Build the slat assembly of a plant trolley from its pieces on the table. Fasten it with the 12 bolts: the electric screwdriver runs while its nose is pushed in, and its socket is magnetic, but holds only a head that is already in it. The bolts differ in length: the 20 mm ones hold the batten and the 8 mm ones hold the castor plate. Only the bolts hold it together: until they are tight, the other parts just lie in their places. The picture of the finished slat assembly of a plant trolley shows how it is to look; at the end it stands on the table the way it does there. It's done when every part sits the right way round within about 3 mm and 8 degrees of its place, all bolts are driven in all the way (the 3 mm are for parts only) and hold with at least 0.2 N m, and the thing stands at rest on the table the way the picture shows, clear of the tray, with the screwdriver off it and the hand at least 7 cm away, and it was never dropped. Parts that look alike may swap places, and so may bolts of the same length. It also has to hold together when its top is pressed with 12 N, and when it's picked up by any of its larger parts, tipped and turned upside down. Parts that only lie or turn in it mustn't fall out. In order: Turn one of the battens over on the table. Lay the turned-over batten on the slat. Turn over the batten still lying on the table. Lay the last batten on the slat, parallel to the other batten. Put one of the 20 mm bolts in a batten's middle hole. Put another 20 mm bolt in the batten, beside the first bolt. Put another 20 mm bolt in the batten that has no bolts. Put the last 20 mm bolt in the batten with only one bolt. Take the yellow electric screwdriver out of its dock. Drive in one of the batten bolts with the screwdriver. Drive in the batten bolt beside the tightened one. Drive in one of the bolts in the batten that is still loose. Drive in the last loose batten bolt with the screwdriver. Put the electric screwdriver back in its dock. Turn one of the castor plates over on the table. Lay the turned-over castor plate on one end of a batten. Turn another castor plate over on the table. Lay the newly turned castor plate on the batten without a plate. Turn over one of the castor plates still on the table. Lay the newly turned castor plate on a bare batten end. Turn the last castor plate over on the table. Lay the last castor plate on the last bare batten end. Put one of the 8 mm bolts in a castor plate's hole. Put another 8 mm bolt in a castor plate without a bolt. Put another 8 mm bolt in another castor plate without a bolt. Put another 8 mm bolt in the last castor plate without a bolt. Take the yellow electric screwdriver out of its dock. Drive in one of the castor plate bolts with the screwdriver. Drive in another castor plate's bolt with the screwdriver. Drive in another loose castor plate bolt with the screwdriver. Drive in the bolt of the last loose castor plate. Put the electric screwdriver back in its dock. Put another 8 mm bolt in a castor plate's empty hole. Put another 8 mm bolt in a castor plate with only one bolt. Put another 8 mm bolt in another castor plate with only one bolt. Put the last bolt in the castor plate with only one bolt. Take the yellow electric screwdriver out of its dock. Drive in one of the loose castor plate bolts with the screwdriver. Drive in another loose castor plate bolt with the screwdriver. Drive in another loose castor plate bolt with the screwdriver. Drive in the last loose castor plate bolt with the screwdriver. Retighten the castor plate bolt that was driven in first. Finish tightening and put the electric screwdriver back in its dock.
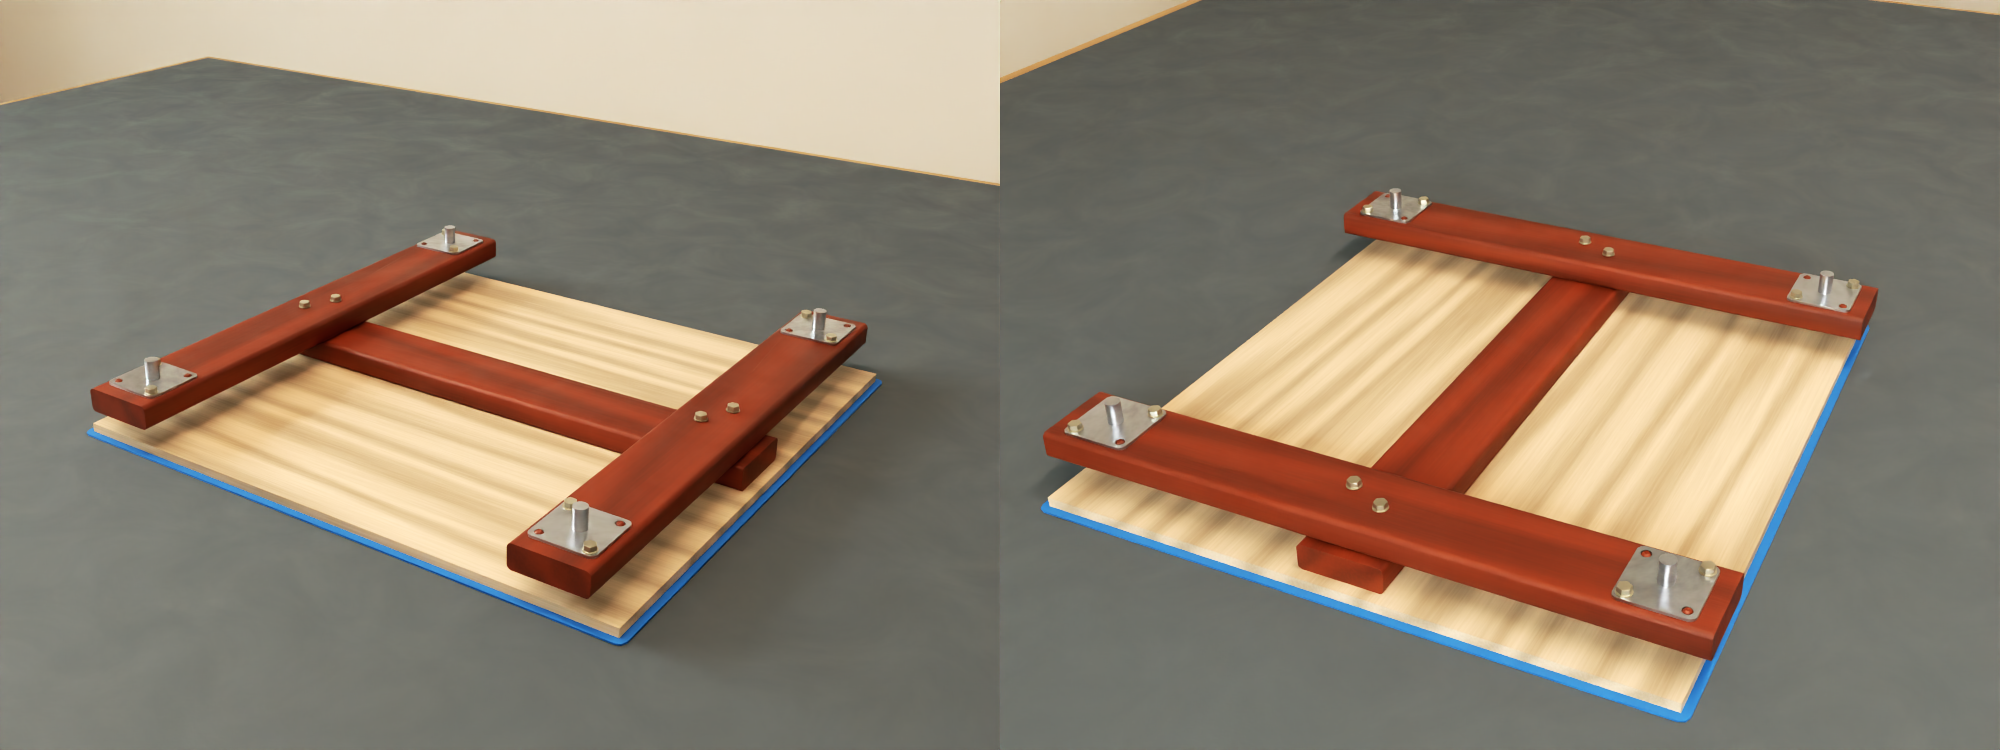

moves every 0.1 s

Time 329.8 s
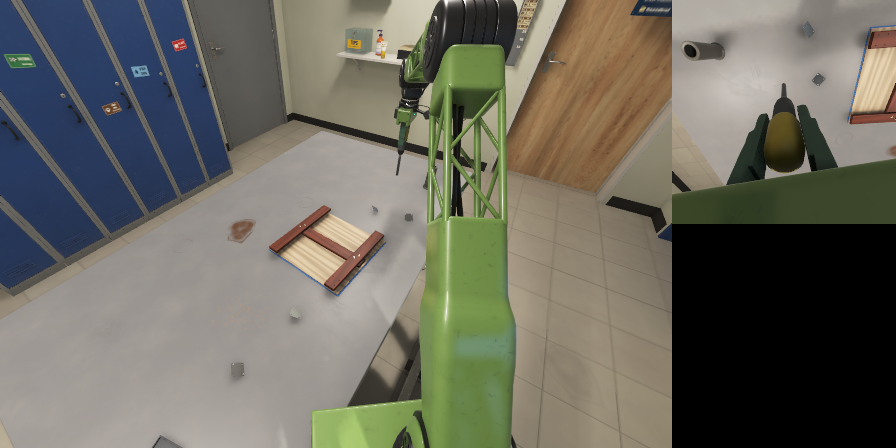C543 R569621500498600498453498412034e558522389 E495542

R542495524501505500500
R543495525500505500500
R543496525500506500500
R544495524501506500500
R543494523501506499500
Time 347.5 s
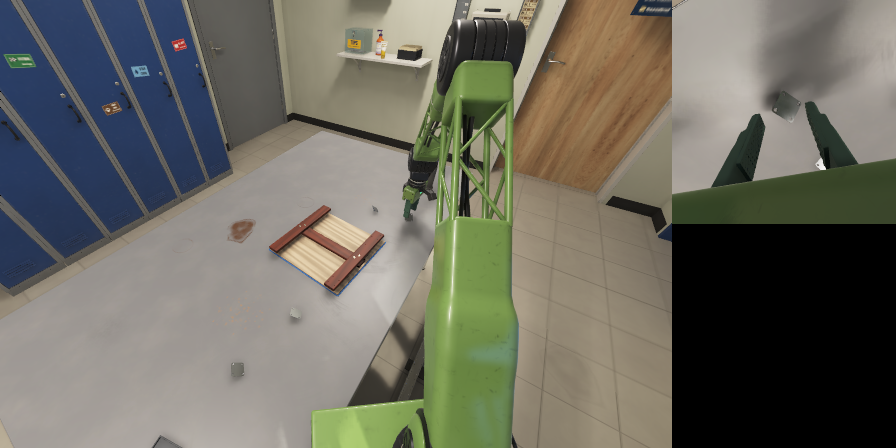C543 R578682466498600498436498423054e568530395 E495542

R499498501498490504504
R499498502497483507500
R497497501496478509500
R497498501495476510497
R497498501495475510500
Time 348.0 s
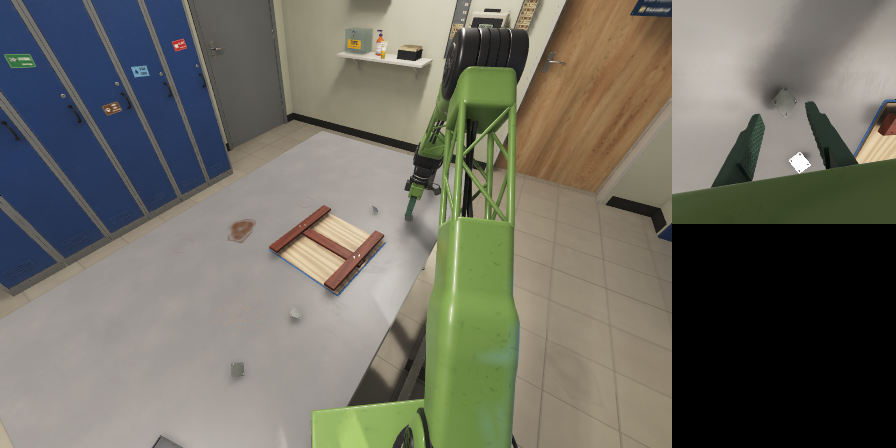C543 R577681467487599490466486407054e572533397 E495542

R498498501495475510500
R498497500495475511500
R498499499495475511500
R498500499495475510500
R498500500495474510500
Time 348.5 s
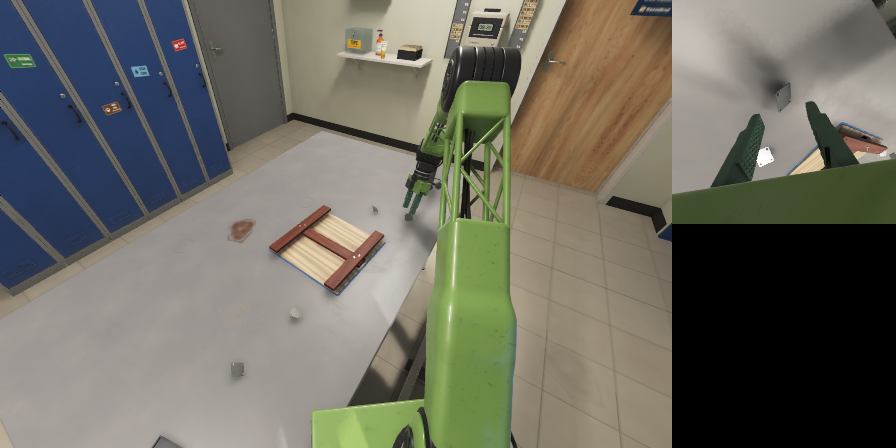C543 R576680467477593471517475405055e575541402 E495542

R499501500495474511503
R500501500495475511500
R500500499495475510500
R500501500495475510500
R501501499495475510500
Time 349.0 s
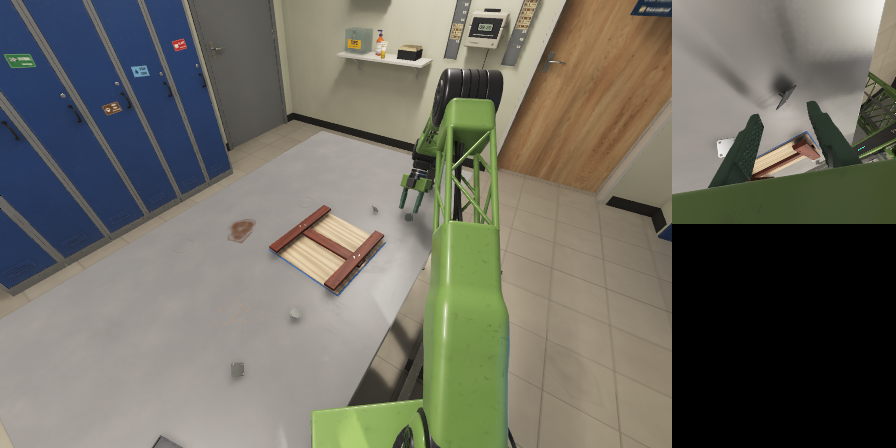C543 R576680467479584450569476432058e575552409 E495542

R501502500495475510500
R501502501495475510500
R502503501494474510500
R502503500495474510500
R502504501495476510500
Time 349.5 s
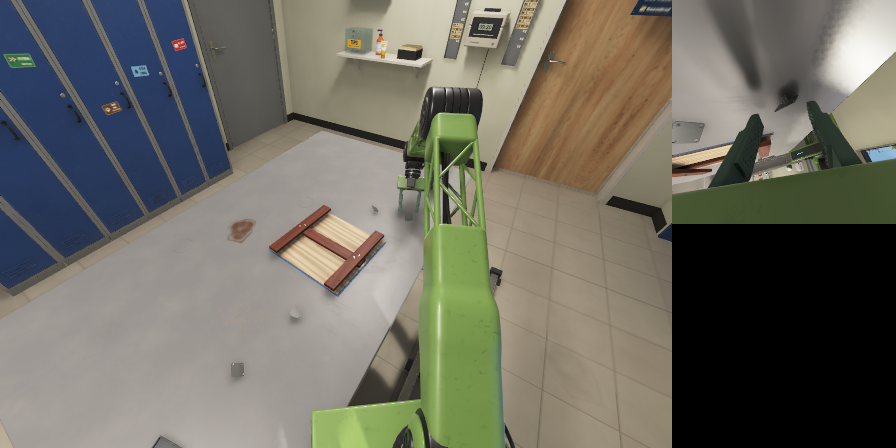C543 R576681467490576436595487471058e571563415 E495542

R503504501495477509500
R502505501496481507500
R501502500498487505500
R502501500499493503500
R501502501
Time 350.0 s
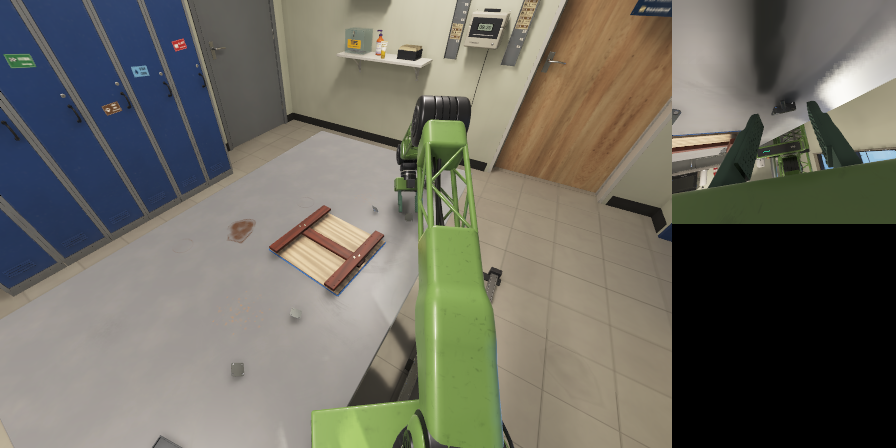C543 R577683467502571430600499502058e567568419 E495542

hold
hold
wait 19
R500501499500499500492
R500505497
R500507496500500500487
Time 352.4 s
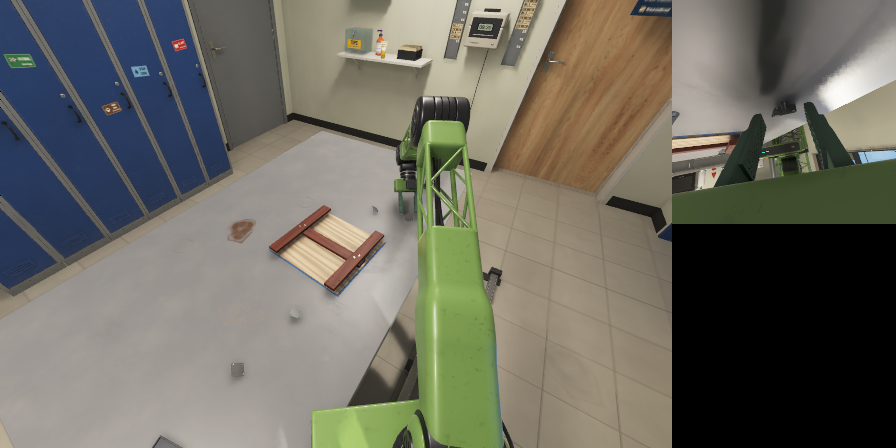C543 R577684467502571430600499502051e567569419 E495542

R500507496
R499505496500500500497
R499504497
R500503498
hold
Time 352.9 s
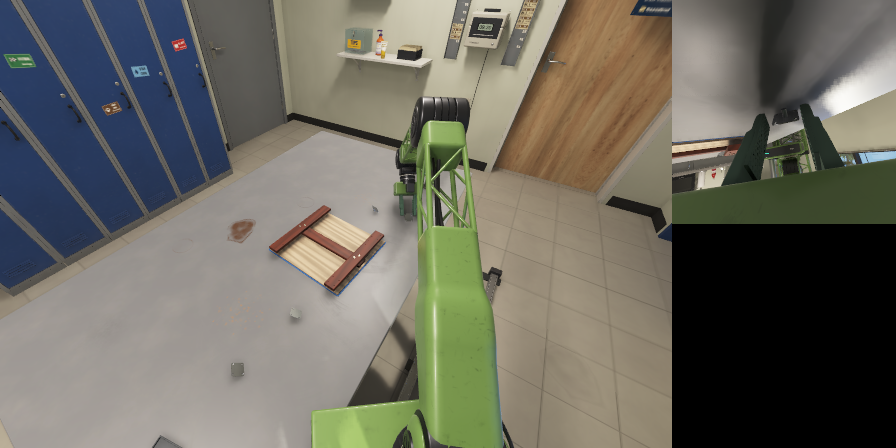C543 R577687465502571430600499502041e567569419 E495542

hold
R500500500
hold
hold
hold
R500500500500500500490
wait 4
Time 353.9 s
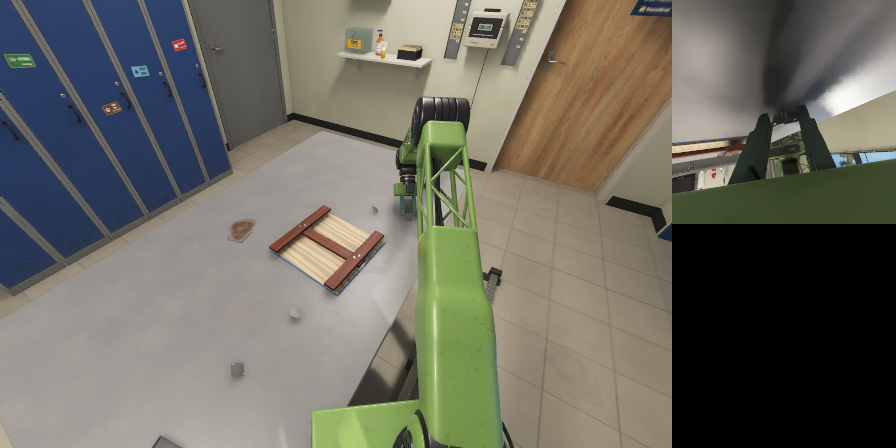C543 R577687465502571430600499502033e567569419 E495542

R500495499
R500490499
R500487499
R500489500
R500493500
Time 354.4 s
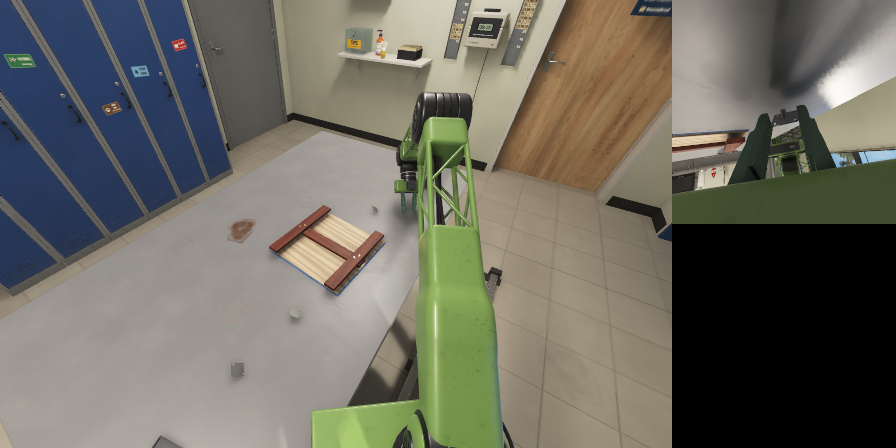C543 R577683464502571430600499502033e567566418 E495542

R500497500
hold
hold
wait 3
R501500500500502498500
R501499500502506494500
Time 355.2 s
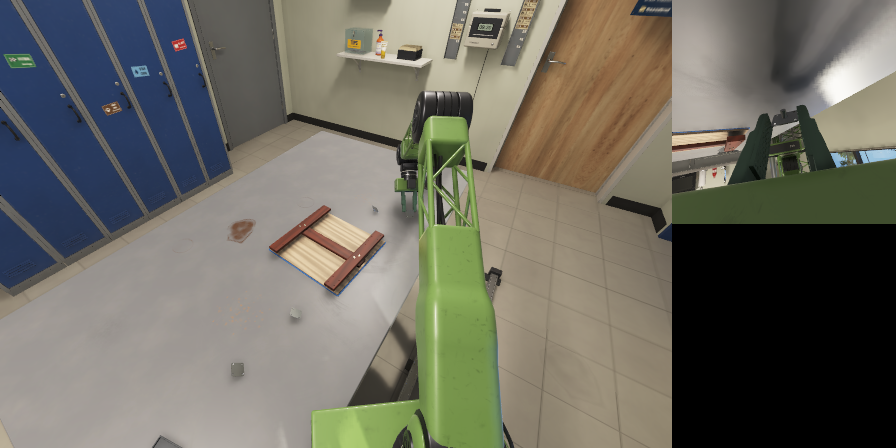C543 R577681464502571430600498501033e567565417 E495542

R501498499504511490500
R501497499506515486500
R501498499508518483500
R501497498508519482500
R502497498508519482500
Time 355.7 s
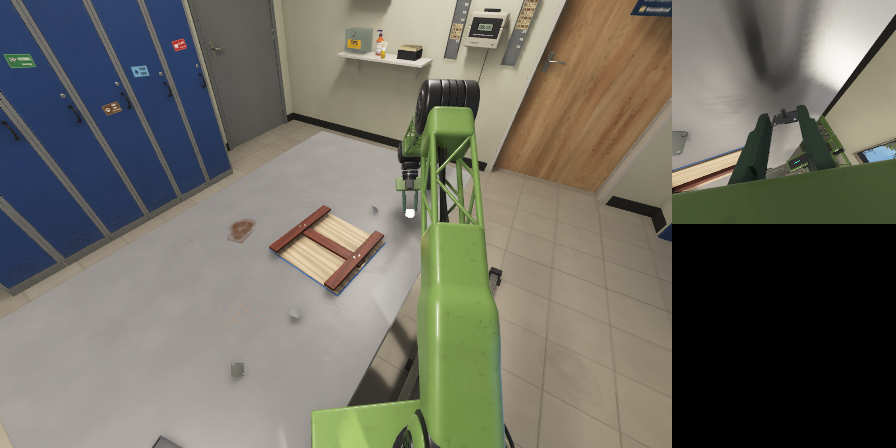C543 R578680464504578438591472470033e566557413 E495542

R503499499508519482500
R503498498508519482500
R503499498508520482500
R503499498508520482500
R503499498508519482500
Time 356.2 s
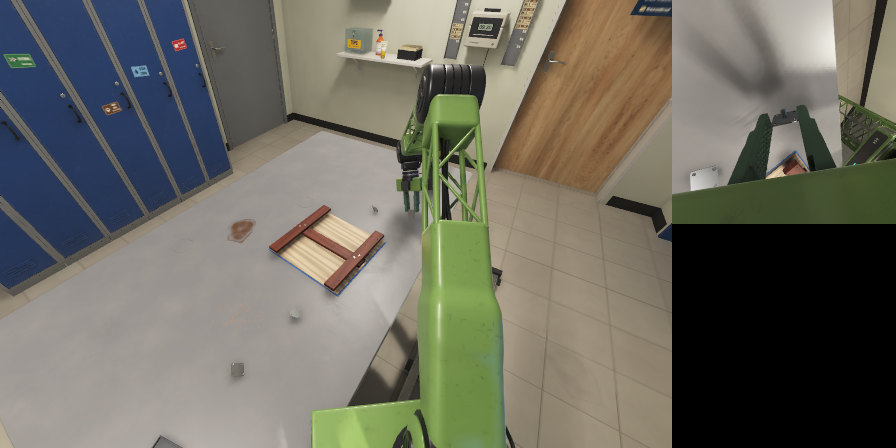C543 R580680463511585448559452435033e564549409 E495542

R503500497508519482500
R503500498508519482500
R504499497508519481500
R504499497508519481500
R504500497508519482500
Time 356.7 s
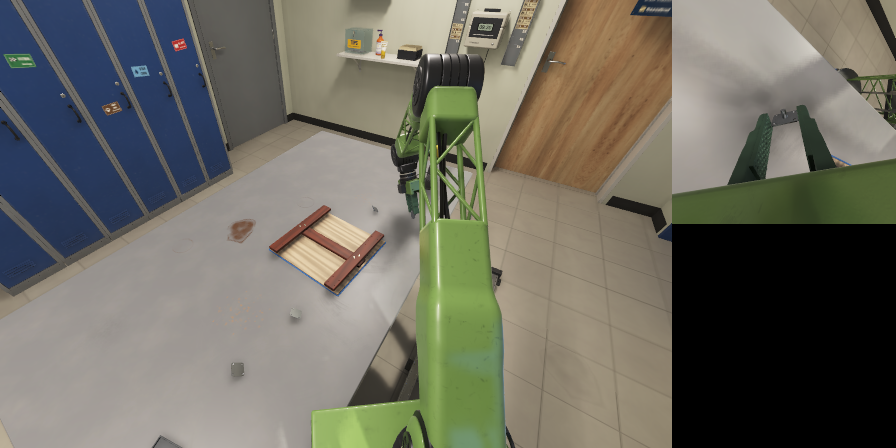C543 R581680461523586454517450415033e560544406 E495542

R504500497508519482500
R504501496508519482500
R504500496508520481500
R504500496508520481500
R503502496508519482500
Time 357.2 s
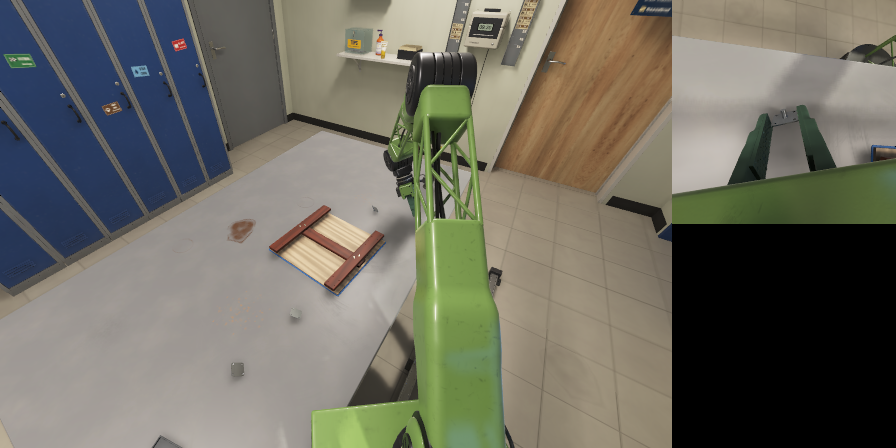C543 R584680460536583457468467411033e556544406 E495542

R504502496508519482500
R504502496507518482500
R502502496506516485500
R501501497505512489500
R501500498503507493500
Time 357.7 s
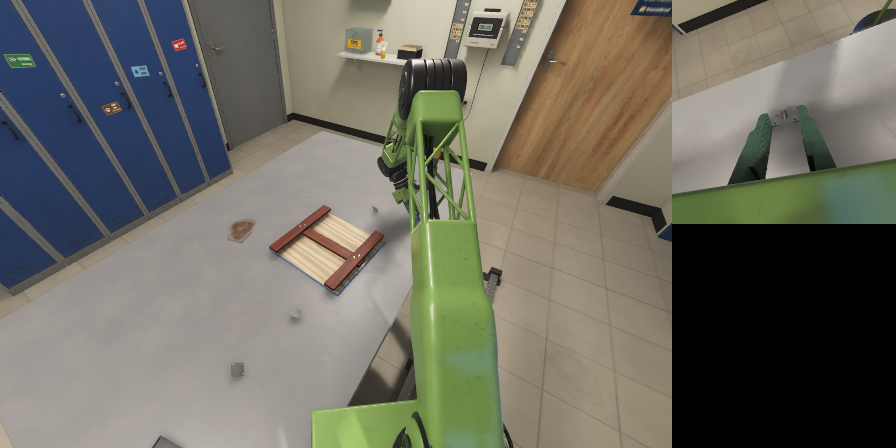C543 R586681457546576454434494425033e553547409 E495542

R500501500501503497500
R500500500
hold
hold
hold
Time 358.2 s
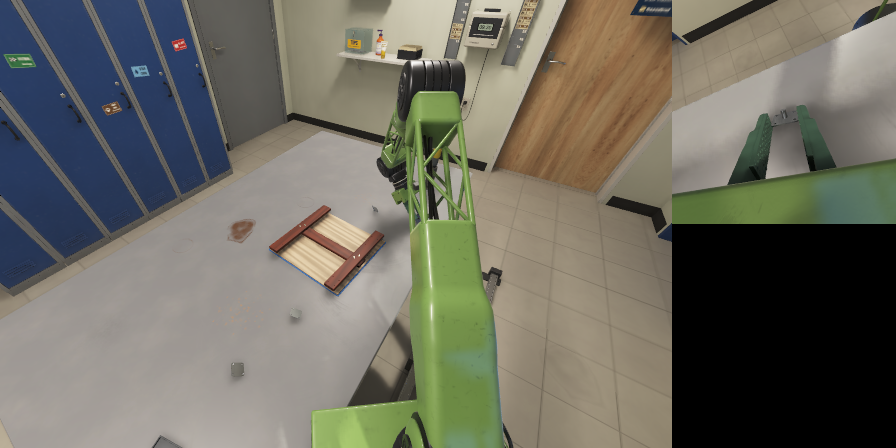C543 R586681457547575453430499428033e553548409 E495542

R499503500
R499508501
R498509502
R496506504
R495503505
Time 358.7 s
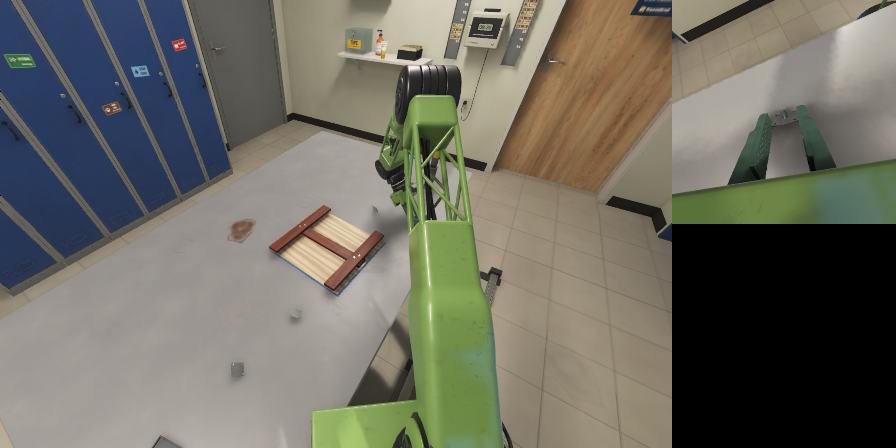C543 R584684458547575453431499428033e552550410 E495542

R496503505
R496503504
R495503504
R495503504
R496504504
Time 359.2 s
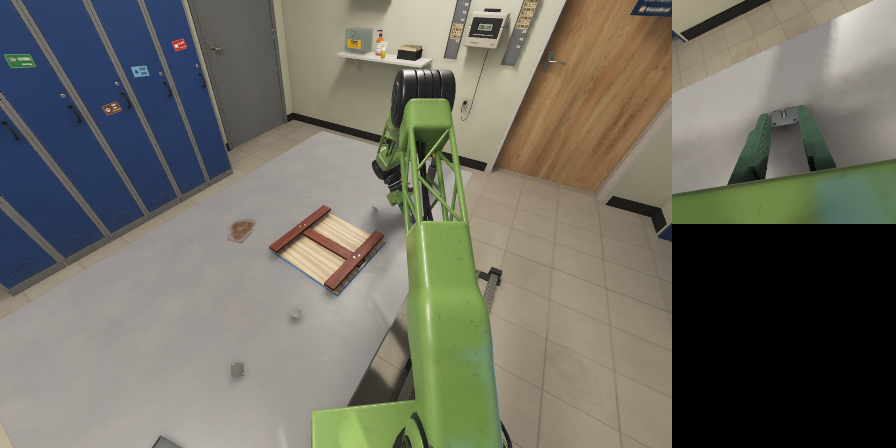C543 R582686461547575453430499428033e551553412 E495542

R496504504
R496504505
R496504505502500502500
R497504504504500504500
R498503502508500508500
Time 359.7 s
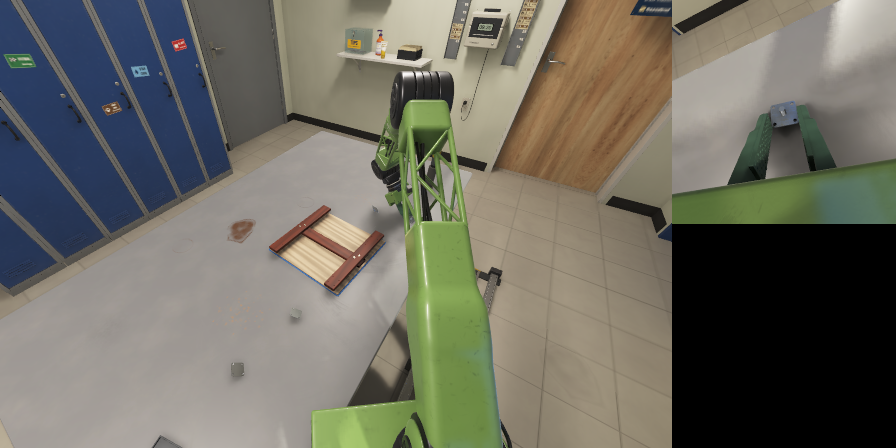C543 R580688463544579456431499428033e550554412 E495542

R497503502511500511500
R497502502512500513500
R497503503513500514500
R497502503513500514500
R497501503513500514500
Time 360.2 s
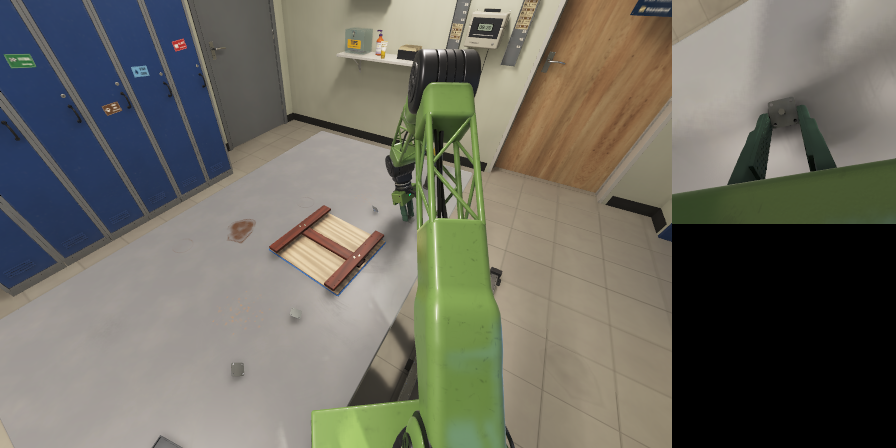C543 R579689464522595477431498428033e558542405 E495542

R497502503513500514500
R497502503513500514500
R497501503512500513500
R498501502510500511500
R499501501507500508500
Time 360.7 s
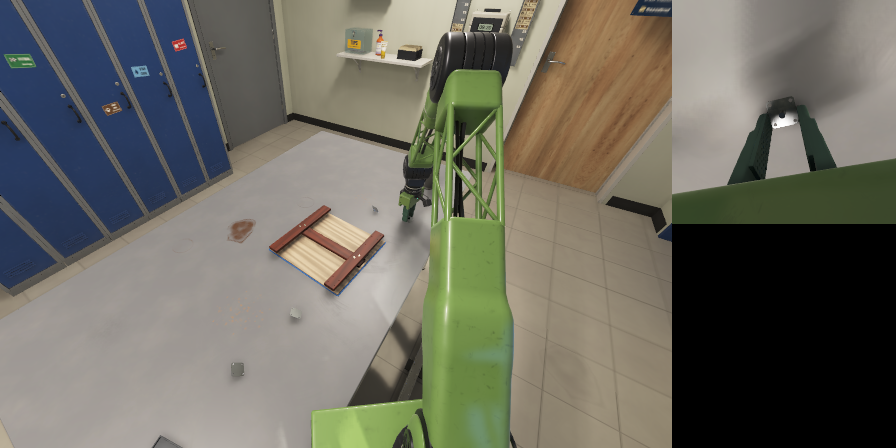C543 R577690465500600497431498427033e566534399 E495542

hold
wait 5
R500500500
hold
R500499501500500500508
hold
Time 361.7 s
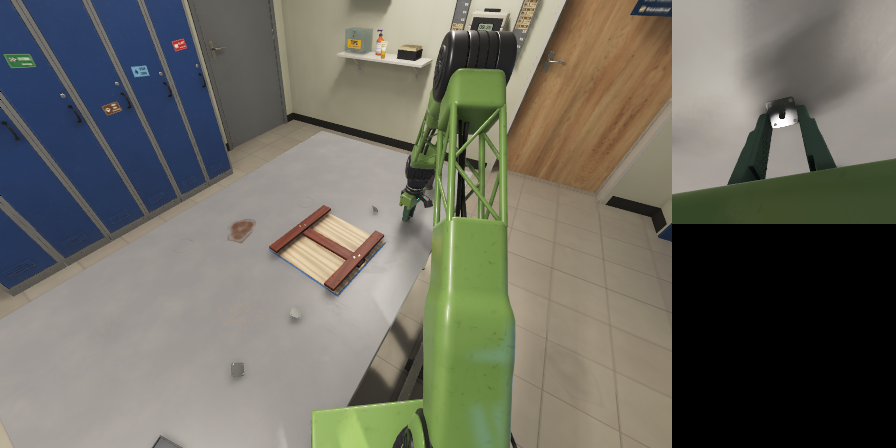C543 R577690465498600499432498427034e568534398 E495542

R500500500
hold
hold
R500494500
R500486500500500500513
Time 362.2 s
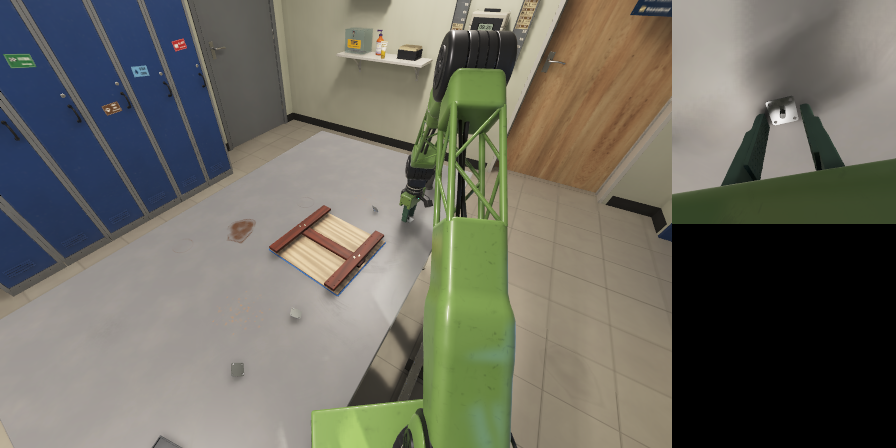C543 R577689465498600499432498427041e568533397 E495542

R501482499
R502485498
R502491498
R501496499
hold
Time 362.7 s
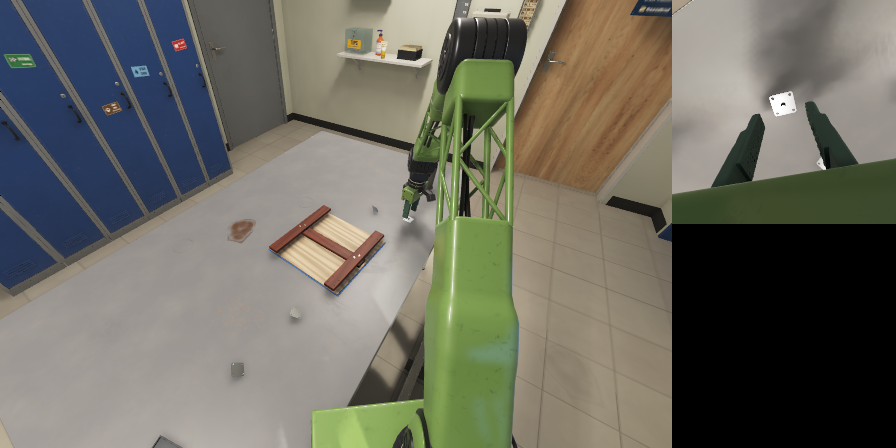C543 R578682465498600499432498427054e568529394 E495542

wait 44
R500501500500500500475
R501508499
R502514498500501500463
R502516498
R502514499500500500488
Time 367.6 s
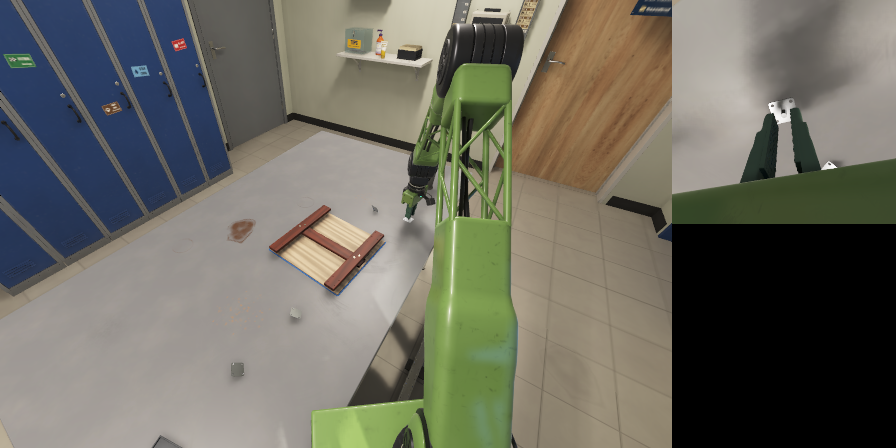C543 R579687464498600499431498428017e569532396 E495542

R501512500
R500508500
R500505500
R500504500
R500503500
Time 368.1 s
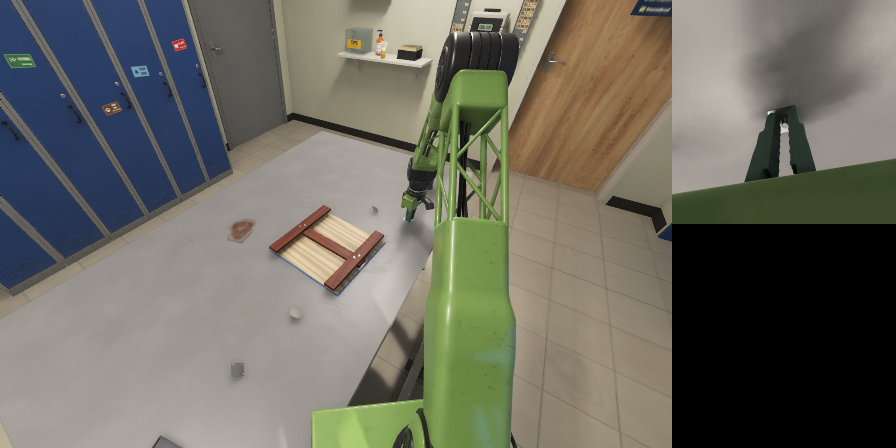C543 R579691464498600499431498428012e569534398 E495542

hold
hold
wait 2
R500502499500500500487
hold
hold
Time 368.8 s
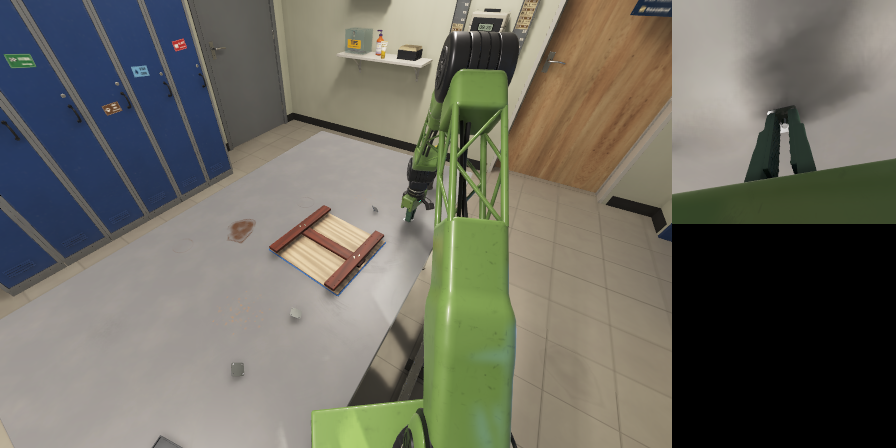C543 R579691464498600499431498428012e569534398 E495542

hold
R500502500
hold
hold
hold
R500499500
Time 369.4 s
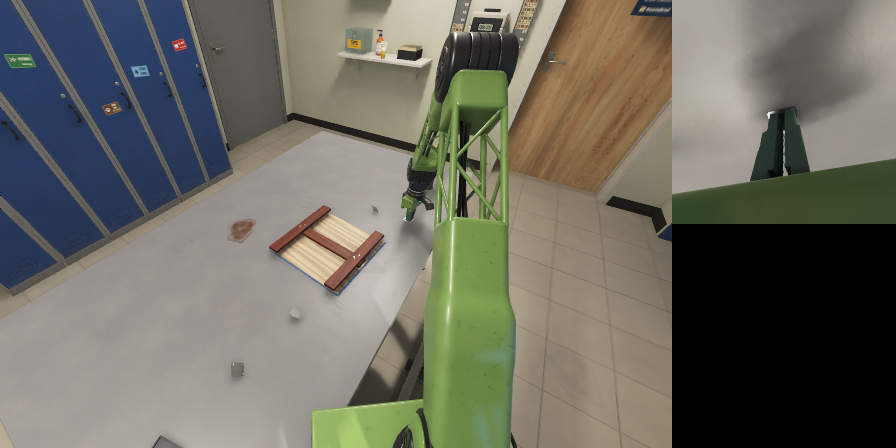C543 R579691464498600499431498428005e569534398 E495542

R500494500
R501487500
R501481500
R501481500
R500485500
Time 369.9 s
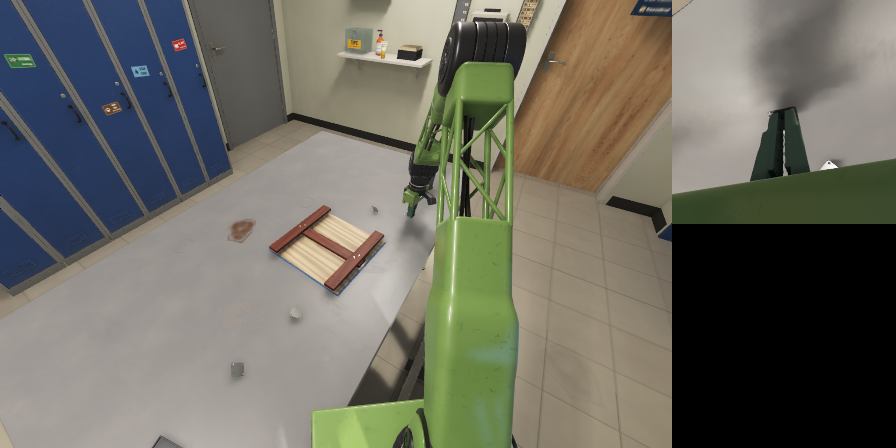C543 R579684464498600499431498428005e569530395 E495542

R499490500
R499495500
hold
hold
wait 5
R499499500
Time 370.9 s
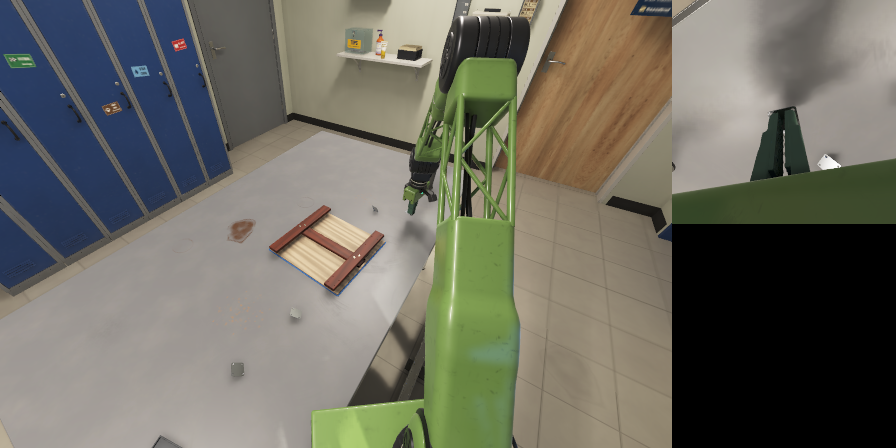C543 R579682464498600499431498428005e568528393 E495542

R492496499
R483491499
R471487498500499500500
R462485497
R455485497499499500500
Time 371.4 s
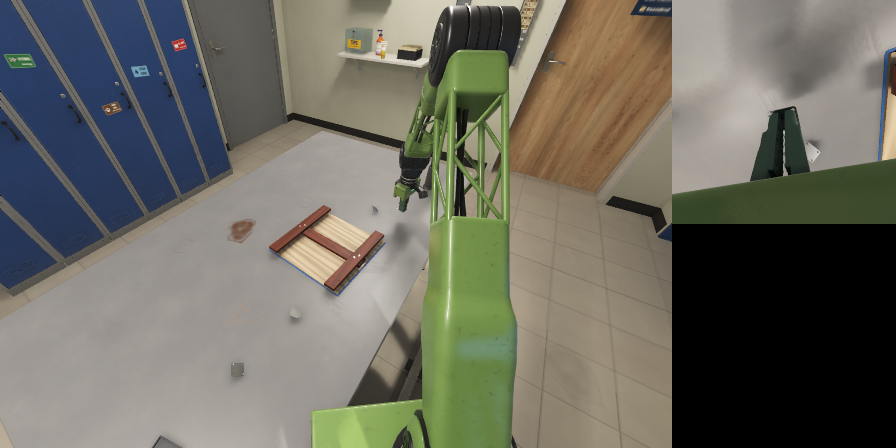C543 R567676463498600499432498427005e560524391 E495542

R452486498499498500500
R451490499500498500500
R452492499
R451494499500499500500
R450497498500498500500
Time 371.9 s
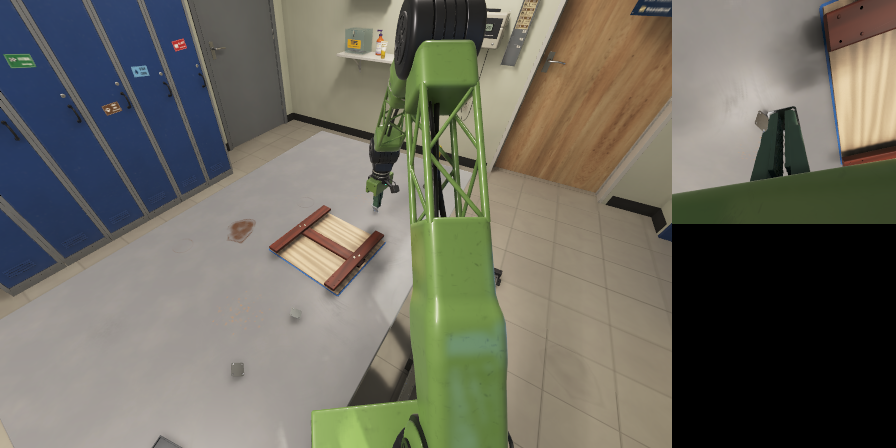C543 R540671462499600499434498425005e543520388 E495542

R449499498
R449500499500499501500
R450502500500498501500
R451504500
R451508499500499500500
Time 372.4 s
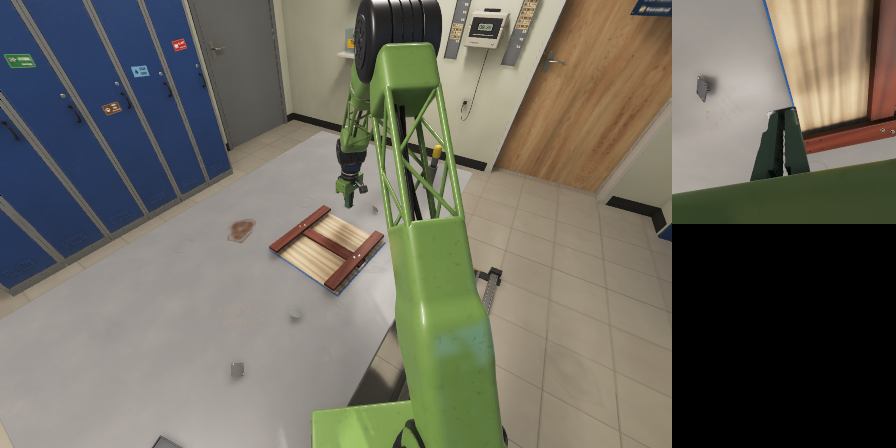C543 R514671461499600499436498423005e525522387 E495542

R451511499500498500500
R454514499
R459515499500499501500
R469512500
R480508500
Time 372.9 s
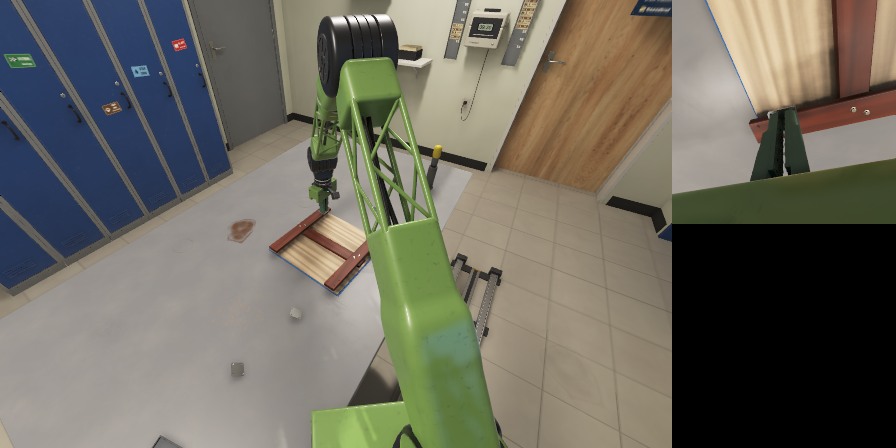C543 R488678461499600498438498422005e510528389 E495542

R490504500
hold
hold
hold
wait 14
R501500503500499500500
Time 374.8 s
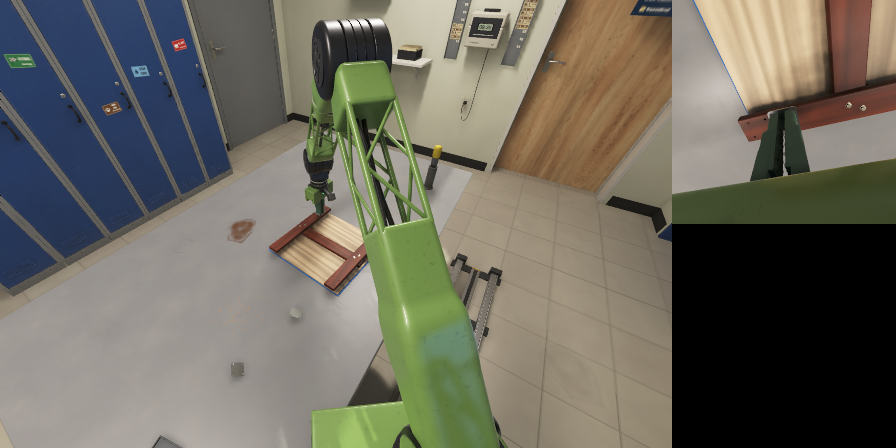C543 R486679461498600499438498422005e508529389 E495542

R503501509
R506502515
R507502520500499500500
R506503519
R504504514
